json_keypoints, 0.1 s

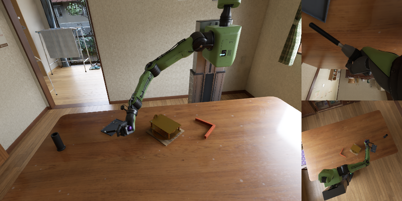R 457 -705 869, 80 -57 18, 36 23 -91, 0, tips 35 63 103, 20 37 69, 5 36 68, -9 32 63. Base. Camera 1108 -551 1440, -86 4 -51, 8 99 -6
{"arm": {"points": [360.1, -636.9, 847.7, 453.0, -707.2, 877.9, 460.2, -702.7, 859.8], "thumb": [35.2, 63.2, 103.4], "index": [19.8, 36.8, 68.7], "middle": [5.3, 35.6, 68.2], "ring": [-8.9, 32.3, 63.0]}, "base": [0.0, 0.0, 0.000]}

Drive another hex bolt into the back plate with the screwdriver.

{"arm": {"points": [332.8, -640.3, 836.2, 433.3, -700.8, 863.5, 438.9, -696.6, 844.8], "thumb": [34.2, 65.5, 102.2], "index": [20.9, 45.7, 56.2], "middle": [5.1, 46.5, 59.2], "ring": [-9.6, 44.2, 52.8]}}
